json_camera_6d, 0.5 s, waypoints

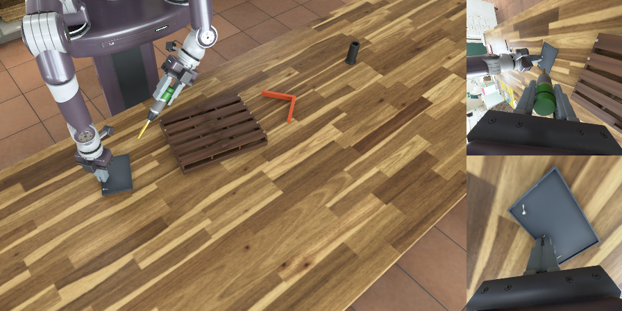R -416 66 1236, 0 63 78, 97 18 -14, 4. L -211 -175 1168, -57 77 27, 65 22 73, 33. Base. Camera 1022, 1 -63 -77
{"right": {"position": [-0.416, 0.066, 1.236], "rotation": [0.223, -0.757, 0.614, 0.975, 0.176, -0.137], "gripper": 0.004}, "left": {"position": [-0.211, -0.175, 1.168], "rotation": [-0.500, -0.595, 0.630, 0.650, 0.223, 0.727], "gripper": 0.033}, "base": [0.000, 0.000, 0.000]}

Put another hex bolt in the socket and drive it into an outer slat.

{"right": {"position": [-0.409, 0.052, 1.246], "rotation": [-0.090, -0.771, 0.630, 0.996, -0.066, 0.061], "gripper": 0.008}, "left": {"position": [-0.211, -0.176, 1.168], "rotation": [-0.501, -0.594, 0.630, 0.648, 0.226, 0.728], "gripper": 0.000}, "base": [0.000, 0.000, 0.000]}
